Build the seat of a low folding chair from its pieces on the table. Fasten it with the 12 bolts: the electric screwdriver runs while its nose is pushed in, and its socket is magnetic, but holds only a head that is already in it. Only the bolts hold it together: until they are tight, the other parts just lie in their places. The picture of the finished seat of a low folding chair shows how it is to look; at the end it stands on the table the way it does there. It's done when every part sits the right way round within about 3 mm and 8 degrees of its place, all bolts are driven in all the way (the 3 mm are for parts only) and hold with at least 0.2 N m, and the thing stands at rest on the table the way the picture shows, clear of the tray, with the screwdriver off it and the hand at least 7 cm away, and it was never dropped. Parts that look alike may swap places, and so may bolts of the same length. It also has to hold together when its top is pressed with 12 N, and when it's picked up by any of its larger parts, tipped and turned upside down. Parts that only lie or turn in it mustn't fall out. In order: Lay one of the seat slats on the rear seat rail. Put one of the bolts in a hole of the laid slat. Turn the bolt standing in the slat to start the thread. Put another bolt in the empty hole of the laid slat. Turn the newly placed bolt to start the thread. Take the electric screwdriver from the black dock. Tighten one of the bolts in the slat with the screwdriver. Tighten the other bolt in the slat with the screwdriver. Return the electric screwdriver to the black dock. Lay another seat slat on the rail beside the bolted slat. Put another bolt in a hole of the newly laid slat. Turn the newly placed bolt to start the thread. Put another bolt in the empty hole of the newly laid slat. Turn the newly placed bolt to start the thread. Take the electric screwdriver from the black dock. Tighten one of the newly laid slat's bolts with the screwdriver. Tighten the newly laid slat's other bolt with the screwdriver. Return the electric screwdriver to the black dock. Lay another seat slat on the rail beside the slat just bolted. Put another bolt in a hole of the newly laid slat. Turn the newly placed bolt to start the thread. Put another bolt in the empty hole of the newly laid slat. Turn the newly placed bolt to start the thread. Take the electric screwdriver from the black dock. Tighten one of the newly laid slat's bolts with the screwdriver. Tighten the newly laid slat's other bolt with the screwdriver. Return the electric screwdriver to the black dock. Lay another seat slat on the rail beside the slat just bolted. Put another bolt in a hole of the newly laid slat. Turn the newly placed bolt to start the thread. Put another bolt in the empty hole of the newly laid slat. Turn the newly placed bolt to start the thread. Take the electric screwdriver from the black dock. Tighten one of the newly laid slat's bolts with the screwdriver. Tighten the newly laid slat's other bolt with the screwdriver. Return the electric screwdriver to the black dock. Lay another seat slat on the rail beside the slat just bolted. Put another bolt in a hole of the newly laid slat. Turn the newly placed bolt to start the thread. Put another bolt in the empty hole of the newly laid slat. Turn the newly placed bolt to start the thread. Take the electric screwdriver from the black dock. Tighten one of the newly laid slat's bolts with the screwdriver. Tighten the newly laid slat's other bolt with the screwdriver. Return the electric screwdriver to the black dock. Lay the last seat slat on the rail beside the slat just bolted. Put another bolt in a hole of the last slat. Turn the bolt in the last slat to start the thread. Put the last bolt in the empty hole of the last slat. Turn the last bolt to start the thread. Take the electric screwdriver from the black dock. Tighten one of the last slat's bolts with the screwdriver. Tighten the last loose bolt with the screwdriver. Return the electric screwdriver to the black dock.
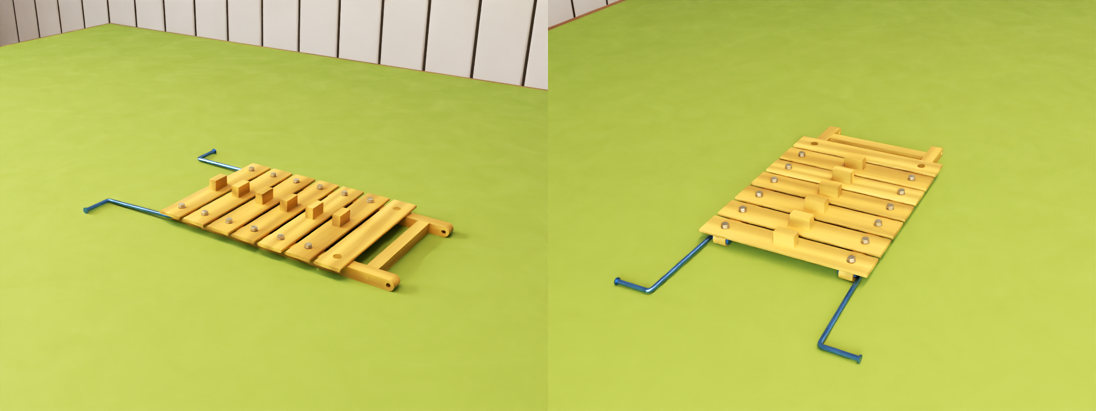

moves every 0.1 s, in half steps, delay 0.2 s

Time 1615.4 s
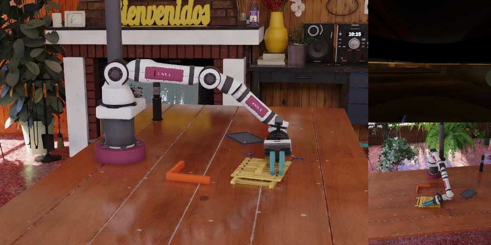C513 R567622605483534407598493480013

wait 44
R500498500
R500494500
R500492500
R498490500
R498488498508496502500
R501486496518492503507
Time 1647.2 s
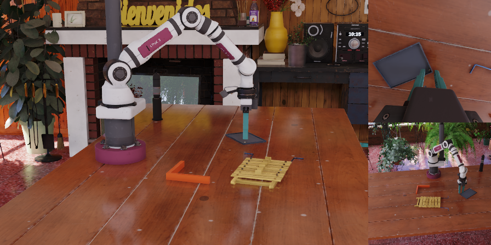C513 R554623703501600498488498401024

hold
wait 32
R500502498
R500504498
R500506500
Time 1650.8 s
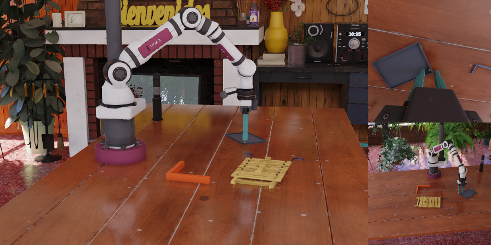C513 R553624703501600498488498401024

R500506500
R500506500
R500506500
R500508502
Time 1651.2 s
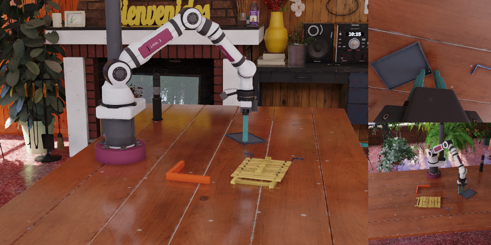C513 R553625703501600498488498401024

hold
R500504500
hold
hold
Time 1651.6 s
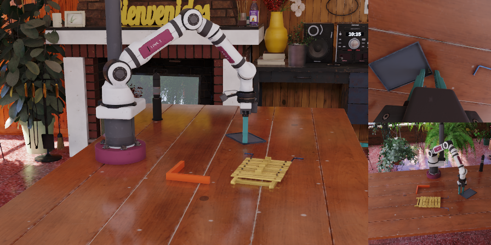C513 R553626703501600498488498401024

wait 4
R500502500
hold
R499502504
R501500506
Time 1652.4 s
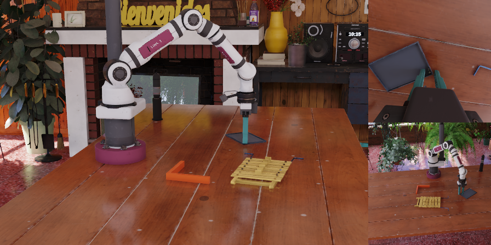C513 R553627703501600498488498401024

R502500509
R502500511
R502500511
R502500511
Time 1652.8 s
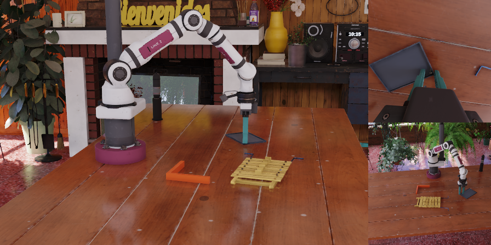C513 R554627704501600498488498401024

R502500511
R502500511
R500500512
R500500512
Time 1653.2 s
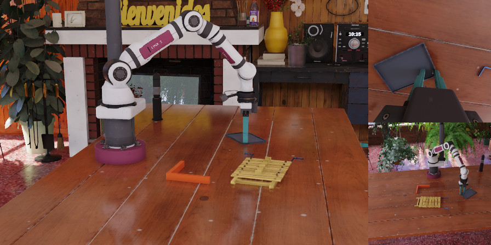C513 R554627707501600498488498401024

R502500513
R502500513
R502500513
R502500511
